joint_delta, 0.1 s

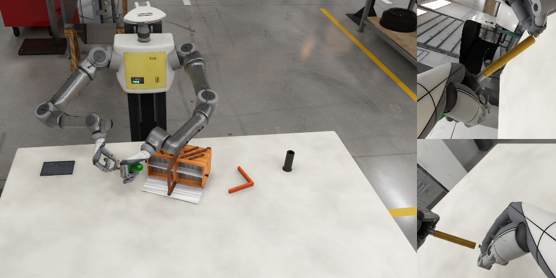R joints 42 48 -45 116 27 -69 144, 716 -152 152, 45 74 -50, 63 -66 -40, 0, tips 19 45 122, 20 56 124, 7 47 75, -11 45 66. L joints 77 25 -68 51 -85 17 126, 853 -95 181, 67 -14 -73, -21 91 -36, 0, tips 22 -64 115, 22 -41 73, 5 -39 73, -11 -36 67. Torso joints 634. Base. Camera 2077 -5 1333, -78 15 -60, 15 99 5

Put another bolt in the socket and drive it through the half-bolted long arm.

R503469476503407428550500t500503499i501497499m500500499r500500500 L501500499500500501502500t502493494i501492487m500491489r499489492 T502 B500500500
